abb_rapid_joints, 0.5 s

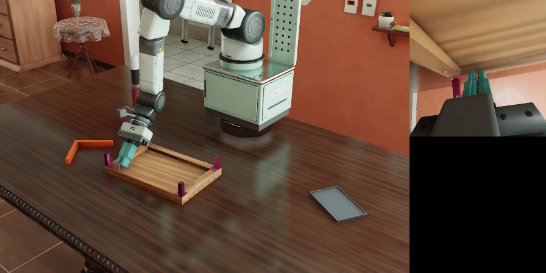R joints 6 63 -9 119 154 50 12, 521 -92 39, 71 12 -69, -13 99 4, 6. Camera 1365 982 815, -67 -58 -46, -65 76 0
MoveAbsJ [6.0,62.5,-8.5,118.7,154.2,49.9,12.1], vmax, fine, tool0;
g_MoveTo 6.1;

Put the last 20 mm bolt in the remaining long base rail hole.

MoveAbsJ [5.2,62.6,-9.5,118.9,154.1,50.4,13.0], vmax, fine, tool0;
g_MoveTo 11.1;
